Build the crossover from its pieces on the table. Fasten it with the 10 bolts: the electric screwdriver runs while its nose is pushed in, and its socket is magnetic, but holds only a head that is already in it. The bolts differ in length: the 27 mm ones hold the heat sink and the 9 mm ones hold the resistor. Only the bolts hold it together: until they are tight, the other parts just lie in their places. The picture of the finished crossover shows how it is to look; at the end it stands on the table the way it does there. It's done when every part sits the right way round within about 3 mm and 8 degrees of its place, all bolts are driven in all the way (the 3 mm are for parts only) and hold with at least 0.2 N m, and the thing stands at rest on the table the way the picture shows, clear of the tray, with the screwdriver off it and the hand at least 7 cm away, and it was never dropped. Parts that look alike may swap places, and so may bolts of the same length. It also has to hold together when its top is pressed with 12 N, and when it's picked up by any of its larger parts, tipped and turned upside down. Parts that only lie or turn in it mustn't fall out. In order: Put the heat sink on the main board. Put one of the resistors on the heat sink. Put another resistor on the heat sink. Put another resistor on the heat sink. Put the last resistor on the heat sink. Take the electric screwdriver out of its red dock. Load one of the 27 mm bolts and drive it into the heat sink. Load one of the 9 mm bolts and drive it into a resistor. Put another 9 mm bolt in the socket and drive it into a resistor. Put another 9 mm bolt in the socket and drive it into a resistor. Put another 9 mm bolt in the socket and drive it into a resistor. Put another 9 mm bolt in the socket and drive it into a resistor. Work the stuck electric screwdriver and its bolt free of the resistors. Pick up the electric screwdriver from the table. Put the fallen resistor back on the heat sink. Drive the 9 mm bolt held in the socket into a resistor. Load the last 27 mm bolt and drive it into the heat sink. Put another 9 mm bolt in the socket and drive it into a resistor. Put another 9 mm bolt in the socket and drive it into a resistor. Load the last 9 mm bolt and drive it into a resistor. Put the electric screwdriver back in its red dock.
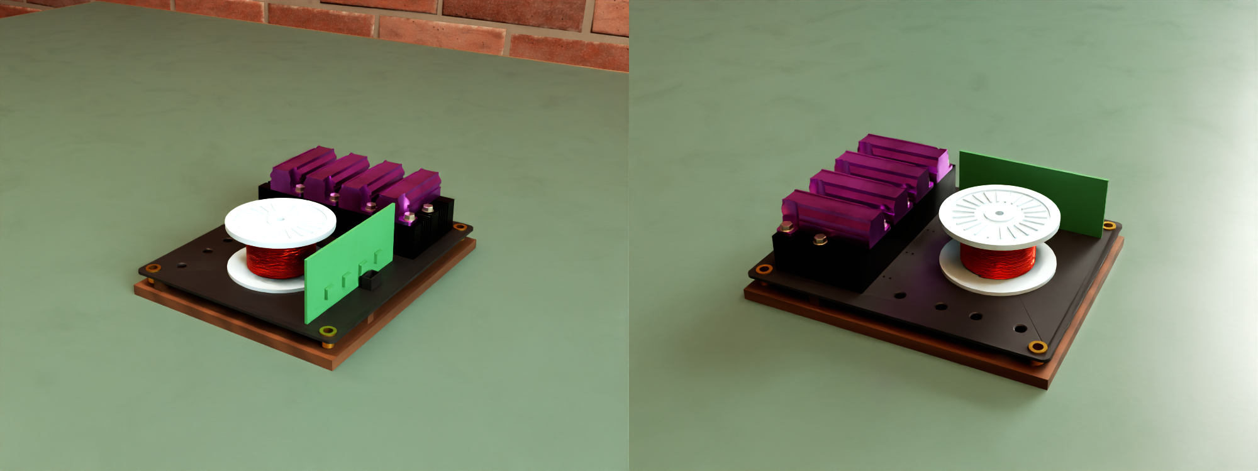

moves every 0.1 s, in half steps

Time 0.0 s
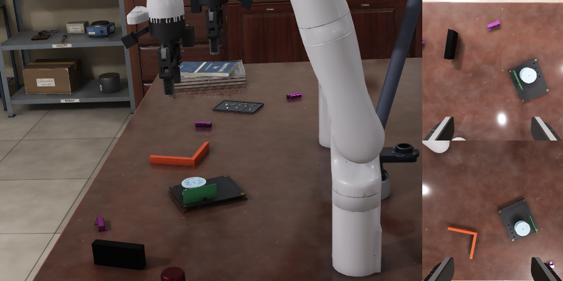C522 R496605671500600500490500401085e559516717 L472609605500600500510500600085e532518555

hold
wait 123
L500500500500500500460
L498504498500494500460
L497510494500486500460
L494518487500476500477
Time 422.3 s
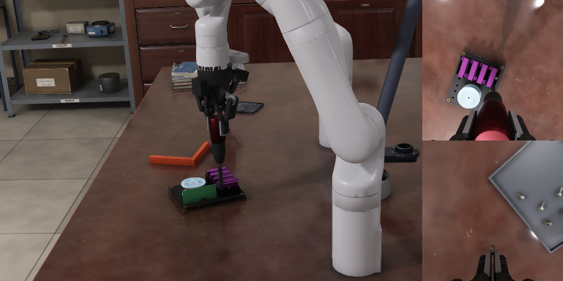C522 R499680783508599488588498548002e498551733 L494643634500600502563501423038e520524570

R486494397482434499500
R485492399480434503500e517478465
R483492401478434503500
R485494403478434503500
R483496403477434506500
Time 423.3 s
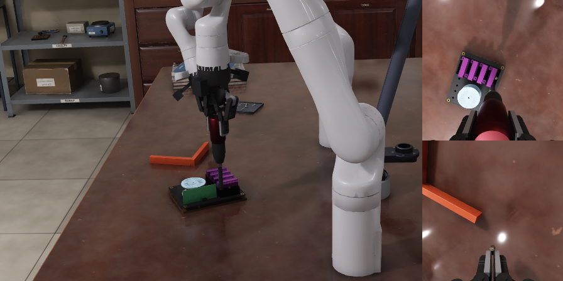C522 R491677733523592469493533594002e505542721 L494643634500600502564501423038e520523570

R483492399470438515500
R483492401470440517500e499502494
R487494403468440517500
R487494401468442517500
R485494401467442519500
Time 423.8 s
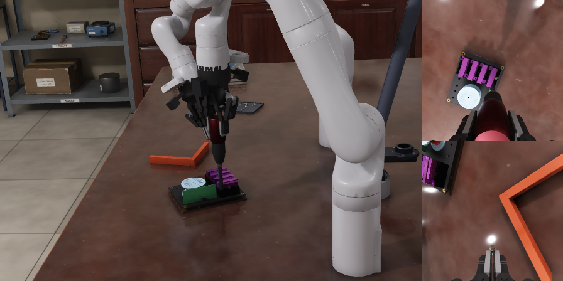C522 R487675705531586459437551558002e505543719 L494643634500600502563501423038e520523570

R481492400465444522500
R483494401465444522500e483516496
R485494401465446524500
R487494399463446524500
R483492401461448526500
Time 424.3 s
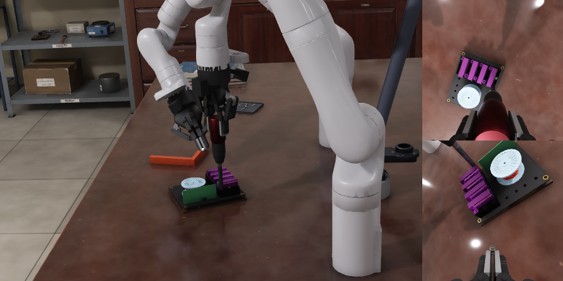C522 R483673678537578450410544502002e501547718 L494643634500600502564501423038e520523570

R483492403462448528500
R483494403462450528500e473530494
R483494399462452528500
R486496405463456526500
R491500414467462525500
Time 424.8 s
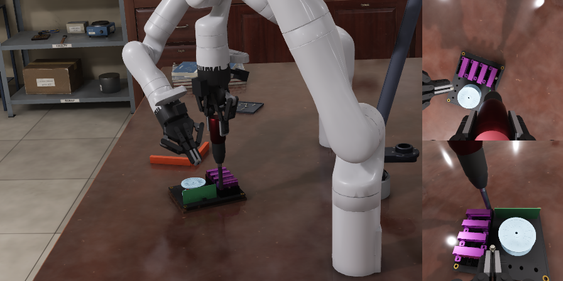C522 R479671656542571443412516455002e494555717 L494643634500600502563501423038e520523570

R499508429474472518500
R506514446482482513500
R509520466491492507500
R507522483496498503500
R505516491
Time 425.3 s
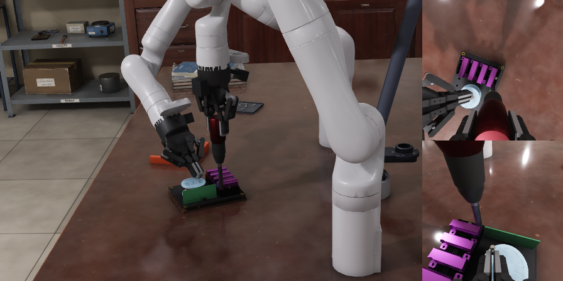C522 R480675643544567440419500441002e489561715 L494643634500600502563501423038e520523570

R503510495
R500506498
R500504500
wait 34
L502514498
L502510498
L502500498
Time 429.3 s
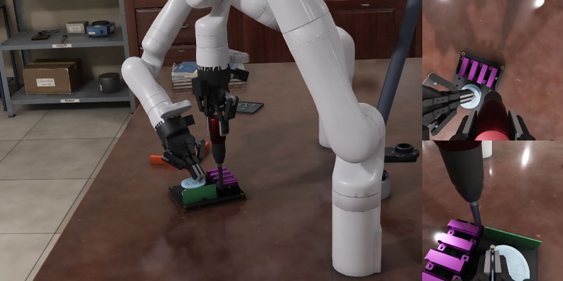C522 R480676642544567440419500441002e488562715 L494643634500600502564501423038e520523570

L501488496
L502474498
R500502502 L504458499
R498498502 L502444514500500500500
R497492505 L502448524505500503500
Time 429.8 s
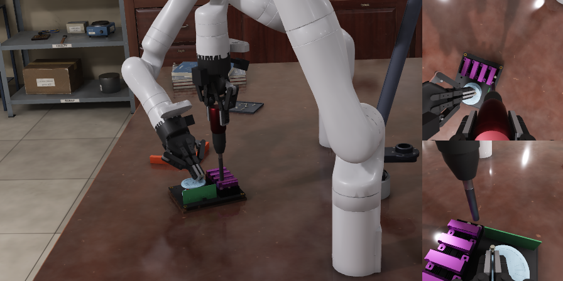C522 R480676642544567440419500441002e488562715 L494637634501600502563501423038e524522568

R494484515e506490501 L505456548509500507500
R494480525500502498500 L510468567512500510500
R499484547499502494500 L513480583516500512500
R504492568498504490500 L512488591518500513500
R513502587498506484500 L512492593520500513500
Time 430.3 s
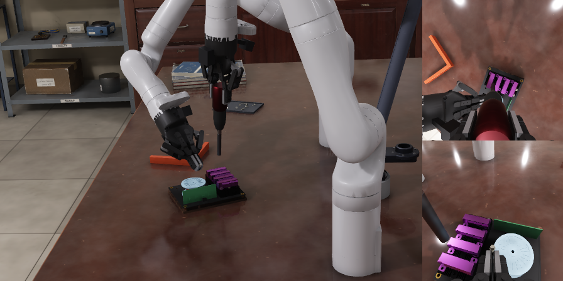C522 R480672650545566440419502442002e490560721 L496629649493599512563514424038e527521571

R523512598497506480500 L514496591518500513500
R528516601497506478500e489528558 L512504577516500512500
R528516601499506480500 L510512563514502510500
R528512591499504480500 L502518542509502507500
R522508580499502482500 L496522525505500503500e486508516
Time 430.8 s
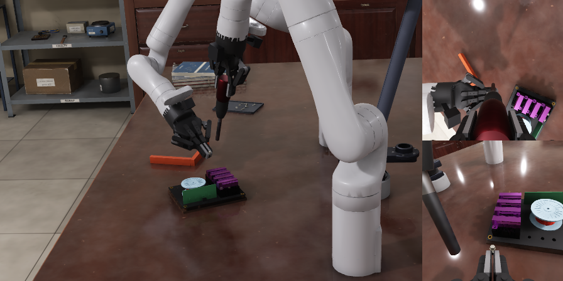C522 R486675677551556435416516448002e488566737 L499630670483595525560530426038e527523579

R517506558500502488500 L494518511
R512504537499500492500 L497512507
R507504517499500496500
R501502506
L500498500
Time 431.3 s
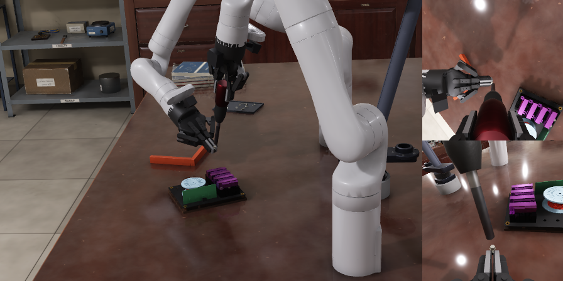C522 R489676686554552434417521448002e487569742 L498634672483595526560531427038e525524581

hold
hold
hold
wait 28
R500498498
R503492493
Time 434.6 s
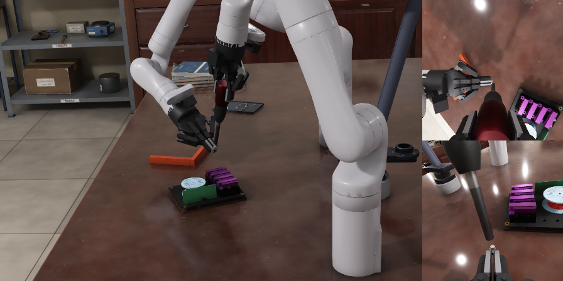C522 R489676686554552434417521448002e487569742 L498634672483595526560531427038e525524581

R504488489
R503486491
R499490496
R500492498
hold
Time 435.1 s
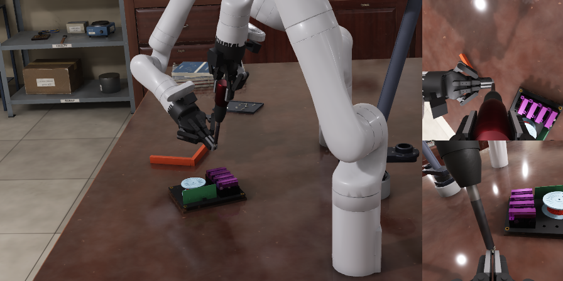C522 R489674685554552434417521448002e488567741 L498633672482595526560531427038e525524581

R504494499
R504494501 L500502502502500500500
R505494503
R504496501496498503500 L498502500500506502500
R504496497491496509500 L498502500497520507500
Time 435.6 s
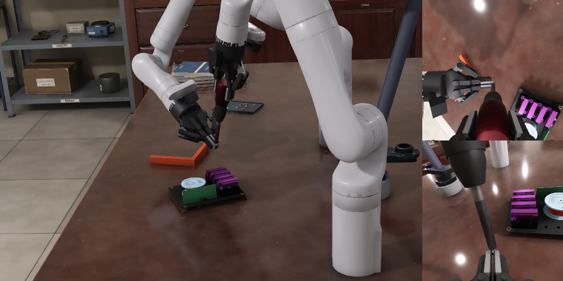C522 R490673685554552434417519448002e489566742 L499633672483595526558531424038e525524581

R499496496488494514500 L498502500495532509500
R499496494486492516500 L498504500494538511500
R497496496486492516500 L498504500494538511500
R499496496488494514500 L500502502494538511500
R499496496491496509500 L498502500493538509500
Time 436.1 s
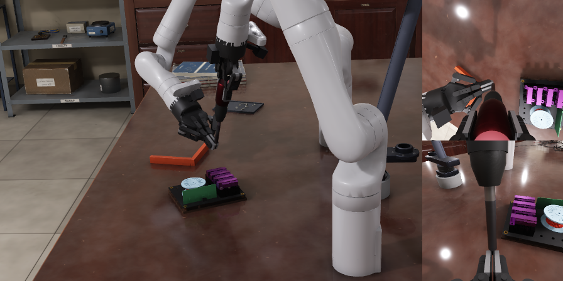C522 R489673684551553432419503442001e491565746 L499633672483595525530530409038e523525581

L496504501493538509500
L498504500494538511500
L500504500494540511500e481508497
L500502500494540511500
L498504500493538509500
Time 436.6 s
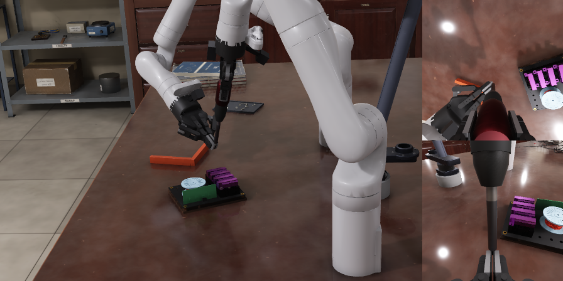C522 R489673684550553431419500441001e491565746 L499633672483595525491524403038e519526580

L498504500493538509500
L496504501493538509500
L498504500493538509500
L498504500494538511500
L500504500495534509500
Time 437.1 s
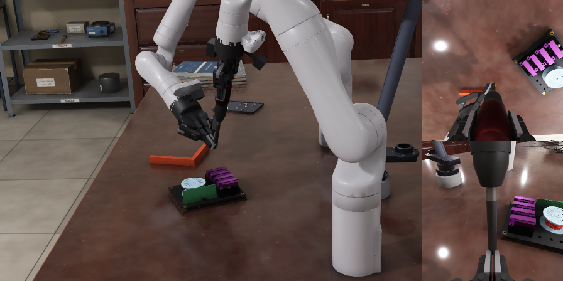C522 R489673684550553431419500441001e491565746 L499633672484596524457515411038e515528579

L498504500
L498504500500506502500
hold
hold
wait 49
R500498498498500500514
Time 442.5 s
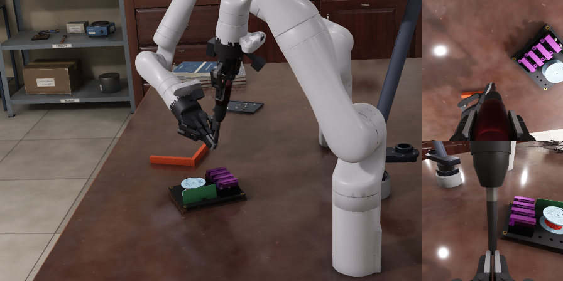C522 R489673684550553431419500441001e491565746 L499633672484596524452514413038e514528579

R500498498498500500507
hold
hold
hold
hold
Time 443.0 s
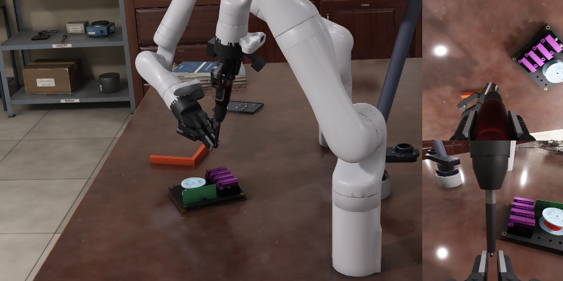C522 R489672684550552431419499441013e491565747 L499634672484596524452514413038e514528579

hold
hold
hold
R499500504 L500494498
R496496511502500500500 L501490496
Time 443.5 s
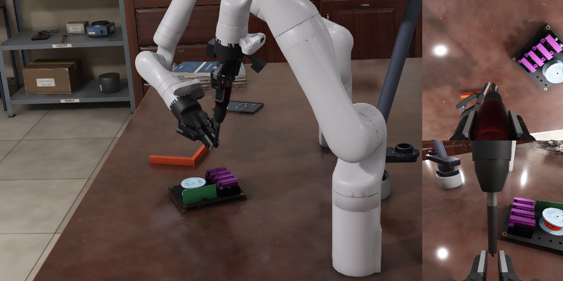C522 R489672684550552431419500441013e491565747 L499634672484596524452514413038e514528579

R493492523506504497500 L504484489500496498500
R494492537511508494496e510484497 L508482485499492496500
R501496559522516486500 L507484479499484494500
R509496573533524481500 L506488473499476492500e508494485
R520502588543534475500 L503496469498470488500
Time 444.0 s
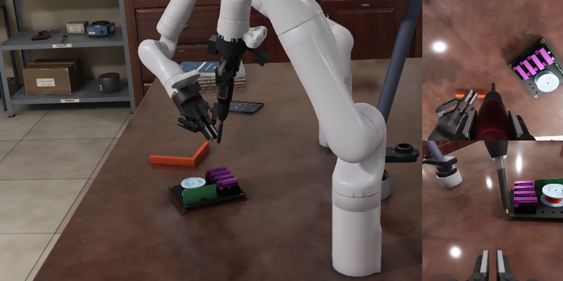C522 R489671696547558434414516452008e495559746 L500631667485596522463515409038e517526576

R527506595549540474500 L503500467498464486500
R529510599551544474500 L501504467498462486500
R525510599549546474500 L499504468498462488500
R526510603547548475500e526468482 L499506466496462486500
R528508605547550479500 L501506465494460487500
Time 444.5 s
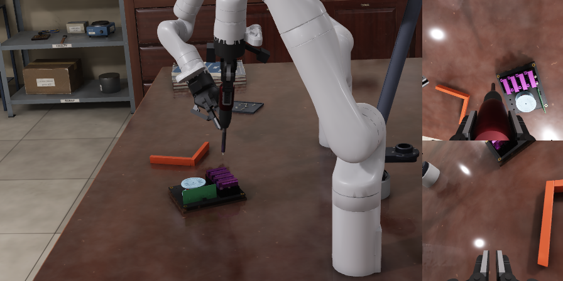C522 R497673724537576447413549509008e503549744 L500632658491598515501515401038e519525573

R528508603548552481500 L503504467494460489500
R528508601546554481500 L505502469495462491500
R528506601542556483500 L503502467495462491500
R532504602541558488500e519480489 L501504465495460491500
R532506604541560490500 L503506465495460491500
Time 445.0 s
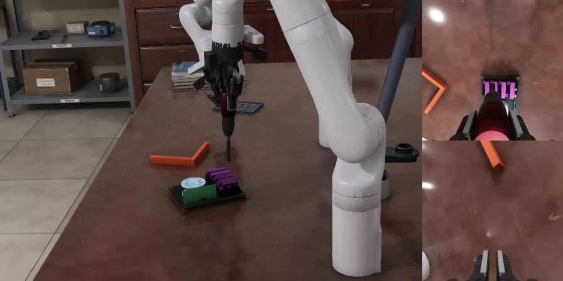C522 R504675751526589462441546567008e509542742 L501633649496600508537509408038e522523572

R530510603539560490500 L501506467493460491500
R530510601537562492500 L502504471493464493500
R530506601536564497500 L500502474493470493500
R529504599534564499500 L501502480495478495500
R529508597530564499500e502502510 L500502488497484496500
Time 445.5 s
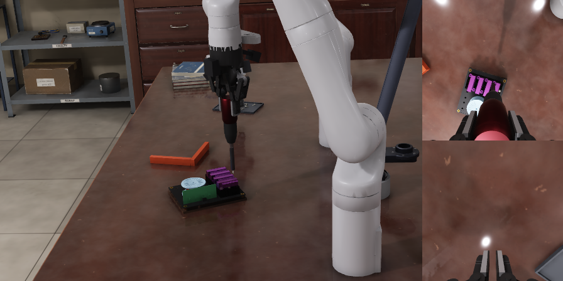C522 R512677777514597480493521597008e512540743 L502635643501600503561502421038e523523572

R527510597529566504500 L499500492
R525510599529566506500
R524506593525562506500 L500498500500498500500
R522506580519554507500e500508524
R518504562515540508500
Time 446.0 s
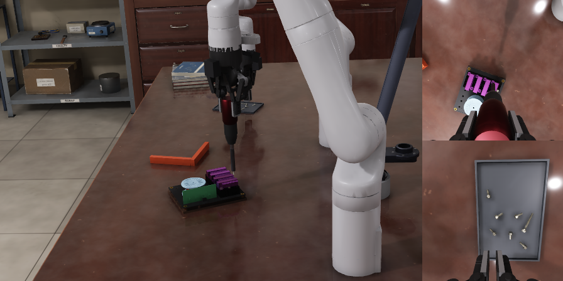C522 R518679801502600496545502589008e513542750 L501635642501600502564501423038e523523572

R510504541511526504500
R505502521507514503500
hold
hold
hold
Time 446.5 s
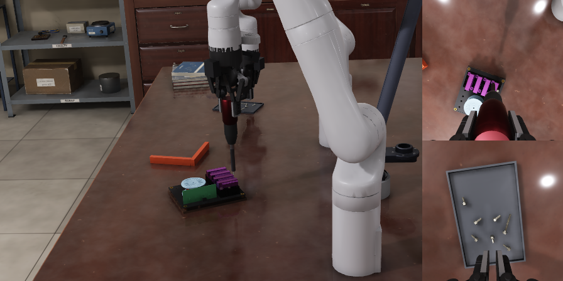C522 R520680805500600500553500585008e513542752 L501635642501600502564501423038e523523572

hold
hold
hold
hold
hold
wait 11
